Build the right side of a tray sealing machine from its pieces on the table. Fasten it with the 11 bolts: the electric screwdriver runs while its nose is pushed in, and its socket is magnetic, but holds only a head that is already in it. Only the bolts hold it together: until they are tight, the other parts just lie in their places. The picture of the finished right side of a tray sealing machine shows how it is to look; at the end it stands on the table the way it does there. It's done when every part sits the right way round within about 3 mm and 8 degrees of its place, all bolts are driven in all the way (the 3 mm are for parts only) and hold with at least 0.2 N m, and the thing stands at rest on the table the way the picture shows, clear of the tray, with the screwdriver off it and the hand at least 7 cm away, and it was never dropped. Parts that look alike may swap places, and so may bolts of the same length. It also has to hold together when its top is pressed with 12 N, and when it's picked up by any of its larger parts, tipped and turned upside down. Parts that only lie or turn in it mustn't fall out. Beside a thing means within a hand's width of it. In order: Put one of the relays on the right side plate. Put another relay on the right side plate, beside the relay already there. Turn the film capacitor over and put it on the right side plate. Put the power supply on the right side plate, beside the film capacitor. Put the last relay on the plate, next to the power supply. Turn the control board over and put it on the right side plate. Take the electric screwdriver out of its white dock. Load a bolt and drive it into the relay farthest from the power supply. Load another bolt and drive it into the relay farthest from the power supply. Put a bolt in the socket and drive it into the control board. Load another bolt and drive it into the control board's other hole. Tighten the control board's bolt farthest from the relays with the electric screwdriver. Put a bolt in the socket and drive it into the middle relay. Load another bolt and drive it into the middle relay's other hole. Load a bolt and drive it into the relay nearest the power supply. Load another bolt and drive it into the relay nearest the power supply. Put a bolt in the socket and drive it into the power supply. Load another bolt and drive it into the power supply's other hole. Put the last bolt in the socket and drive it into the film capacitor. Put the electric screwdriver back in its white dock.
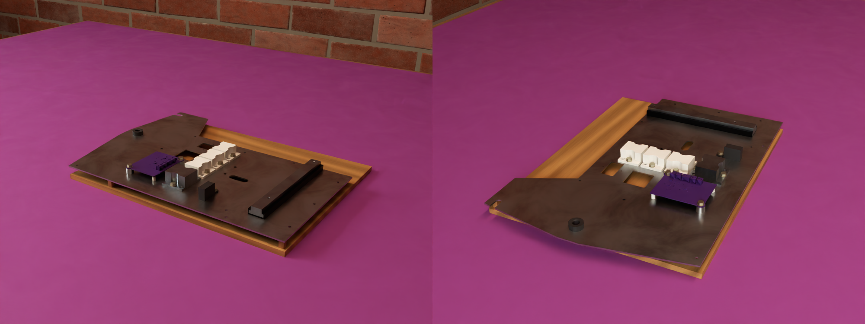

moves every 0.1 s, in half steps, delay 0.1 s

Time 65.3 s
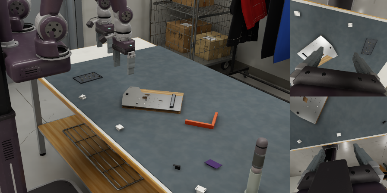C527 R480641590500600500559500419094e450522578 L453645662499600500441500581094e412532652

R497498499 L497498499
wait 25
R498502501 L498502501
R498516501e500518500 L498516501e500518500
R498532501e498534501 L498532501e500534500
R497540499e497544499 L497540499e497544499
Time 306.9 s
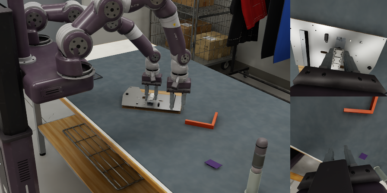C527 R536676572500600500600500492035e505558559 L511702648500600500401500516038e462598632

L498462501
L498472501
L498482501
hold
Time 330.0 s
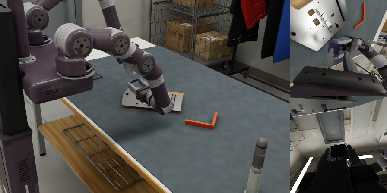C527 R489679640440488579420506440055e498626573 L490671641541578452544437436033e442563651

L506516489
L504512489502500499496
L503508492
L500502496499498498496
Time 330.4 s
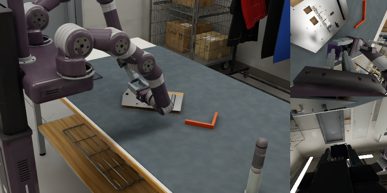C527 R489679640440488579420506440055e498626573 L491675639541577451544437436025e444567650

L499500498
L497498499500500500496
hold
L499498498500500500496
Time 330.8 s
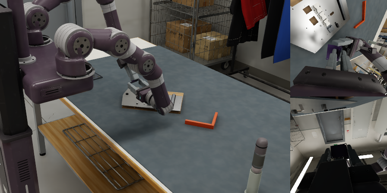C527 R489679640440488579420506440055e498626573 L491675639541577451544436437017e444567651

hold
L499498498500500500497
hold
L497498499500500500497
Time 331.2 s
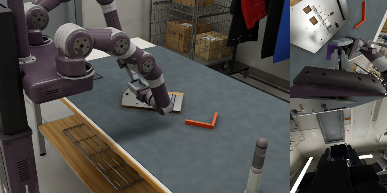C527 R489679640440488579420506440055e498626573 L491675639541577451544436437010e444567651

hold
L497498499500500500497
hold
hold
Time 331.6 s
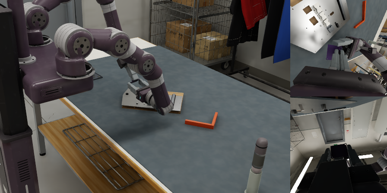C527 R489679640440488579420506440055e498626573 L491675639541577451544436437005e444567651

L499498498500500500506
hold
hold
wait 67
R497498499500500500510
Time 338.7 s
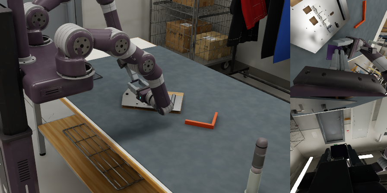C527 R489679640440488579420506440055e498626573 L491675639541577451544436437005e444567651

hold
hold
hold
R502498495
R509498485
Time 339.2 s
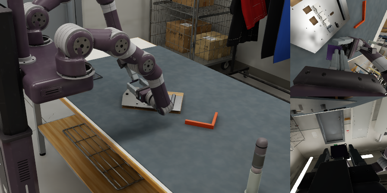C527 R489679640440488579420506440065e498626573 L491675639541577451544436437005e444567651

R515500475
R523500468
R527500463
R525502464
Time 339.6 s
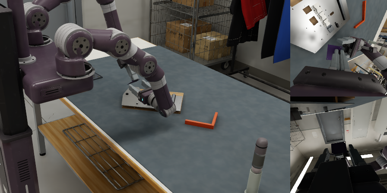C527 R493679635440488579420506440065e500626570 L491675639541577451544436437005e444567651

R521502468 L496494502
R514500478 L491484509
R508498488 L486478513
R501498493 L486478513
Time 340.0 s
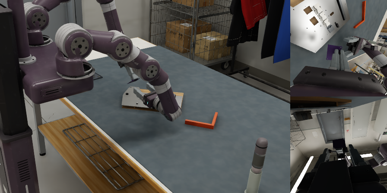C527 R498680629440488579420506440065e502628565 L491673639541577451544436437005e443566651

L489482509
hold
hold
hold
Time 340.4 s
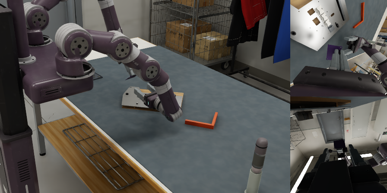C527 R498680628440488579420506440065e503628565 L489670642541577451544436437005e441563652

hold
hold
L497498499
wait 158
R503498503496502502500
R514498511492508506500
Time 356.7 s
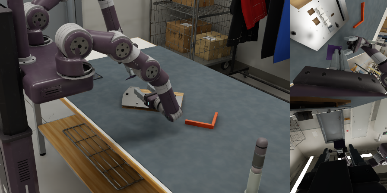C527 R498680628440488579420506440065e503628565 L489670642541577451544436437005e441563652

R526498519483514512500
R541500527476522520500
R556500531469532529500
R572502533466540540500
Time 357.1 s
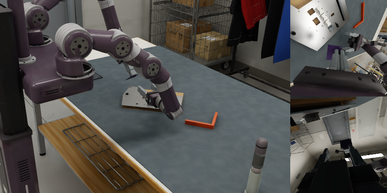C527 R504680632449493586415491449065e504625565 L489670642541577451544436437005e441563652

R586508529459548550500
R599512518456556562500e506452504
R607518504456566573500
R611524482459578583500e503438503
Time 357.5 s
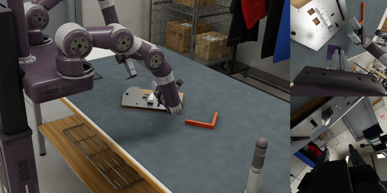C527 R523682639481508598415448488065e506616566 L489670642541577451544436437005e442562652

R604534454462588594500
R593536429467596601500e501428502
R570538408475602604500e495430498 Le496506495
R551526400486604599500
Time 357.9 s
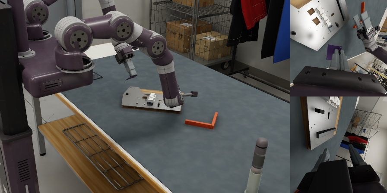C527 R546689630526539588480413544065e507603566 L489670642541577451544436437005e443562653

R533514404495602590500e491436495
R528492417502596581500e487438491
R523482426506594570500e489444490 Le499504498
R519478427509594562500e489448490
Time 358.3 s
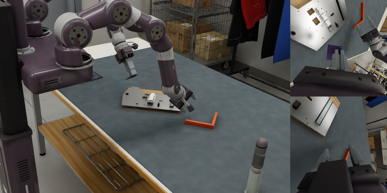C527 R555692611543568559569433528065e506588564 L489670642541577451544436437005e443562653

R513470428512596556500e487450486
R509464428514596549500e487452486
R501466429512596545500e486456484
R495464432511596539500
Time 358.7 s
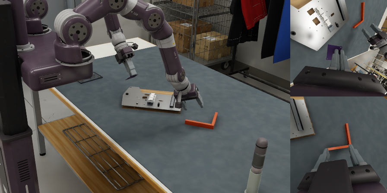C527 R558686595543583534588469463065e503577561 L489670642541577451544436437005e442562653

R489464433509594533500
R484464437509590529500e483466486
R482464442506586523500e483468488
R479464446504580518500
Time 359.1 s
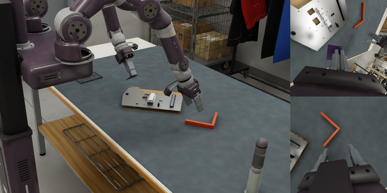C527 R556679581537592513546494412065e500568557 L489670642541577451544436437005e442562653

R477468451505574515500
R479470459503566512500
R478474466501556511500
R480478472499546507500
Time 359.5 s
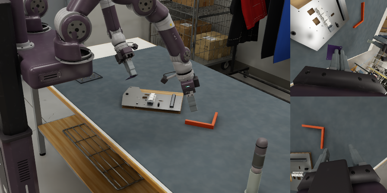C527 R552671570528596497487501401065e495561554 L489670642541577451544436437005e443562653

R485482476500536504500
R488486483500526504500
R491490491499514503500
R496494495500506500500
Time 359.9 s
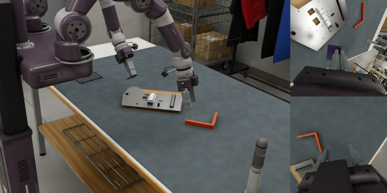C527 R549668565523597492465500406065e494559553 L489670642541577451544436437005e443562653

hold
hold
hold
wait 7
L498500501505506496500
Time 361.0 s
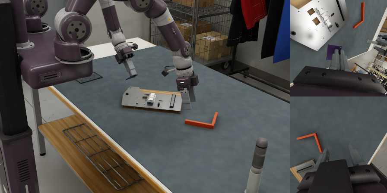C527 R549668565523597491462500407065e494559553 L489670642541577451544436437005e443562653

L500502500510514493500
L502504499517524488500
L502506499522534481500
L502506499526542479500
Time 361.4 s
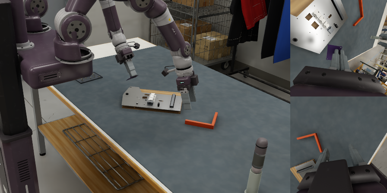C527 R549668565523597491462500407065e494559553 L489671642540578453530440426005e443562652

L502506499528546479500
L503508501529548478500
L501510502529548478500
L503510501528550479500
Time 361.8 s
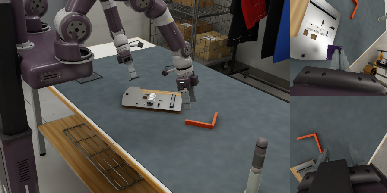C527 R549668565523597491462500407065e494559553 L490674642537582457486459410005e444564650

L502508499528550479500
L503508501528550480500
L503508501527550481500
L504508500525552482500
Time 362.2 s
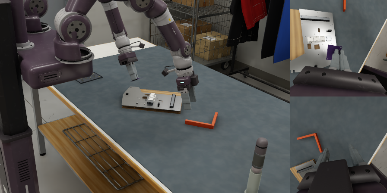C527 R549668565523597491462500407065e494559553 L491676642534585460451479415005e444565648

L503508501525552482500
L503508501525552482500
L502508499525552482500
L502508499525552482500
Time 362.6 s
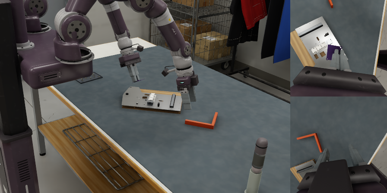C527 R549668565523597491462500407065e494559553 L492678642530588464417505444005e445567645

L503510501523552483500
L503510501524554485500
L502508499524554485500
L503506501522554486500
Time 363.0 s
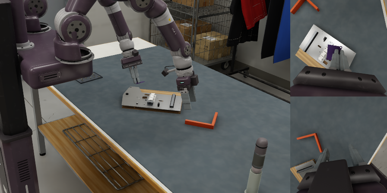C527 R549668565523597491462500407065e494559553 L493680642527590467405521479005e446569644

L503508501520554486500
L503508501521554488500
L503508501521554488500
L502508499521556488500
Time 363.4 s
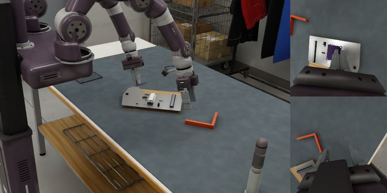C527 R549668565523597491462500407065e494559553 L494682643524593471408531523005e447571642

L503508501521556488500
L503508501519556489500
L503508501517556490500
L503508501518556492500
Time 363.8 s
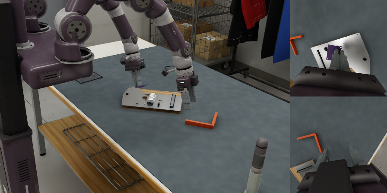C527 R549668565523597491462500407065e494559553 L495685643520595475430532564005e447573639

L503510501518558492500
L503508501516558492500
L503508501516556492500
L503508501516558492500
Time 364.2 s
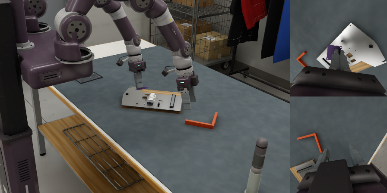C527 R549668565523597491462500407065e494559553 L496687643516597480472524593005e449576637

L503508501515558493500
L503508501515558493500
L503510501515558495500
L503508501514558496500
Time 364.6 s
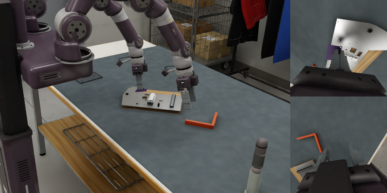C527 R549668565523597491462500407065e494559553 L497690644513598484512515598005e450578636

L503506501514558496500
L503508501514558496500
L503508501512558497500
L500506500508538498500
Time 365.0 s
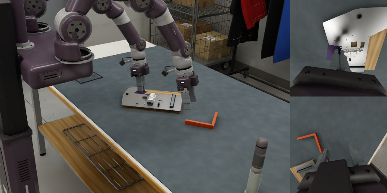C527 R549668565523597491462500407065e494559553 L498692644509599489554505584005e451581634

L500500500504514498500
hold
hold
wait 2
L498498501500506500500
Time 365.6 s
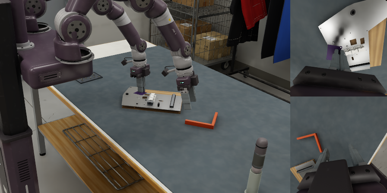C527 R549668565523597491462500407065e494559553 L499692644508599490564502577005e451582633

L500502500504528500500
L501506502509550500500
L503508501511558499500
L504506500511560499500
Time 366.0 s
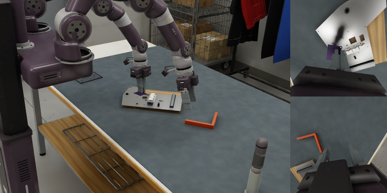C527 R549668565523597491462500407065e494559553 L499693644506599491578501562005e452584633

L503508501509560500500
L503506503507558501500
L501508502508558503500
L503508501508554503500
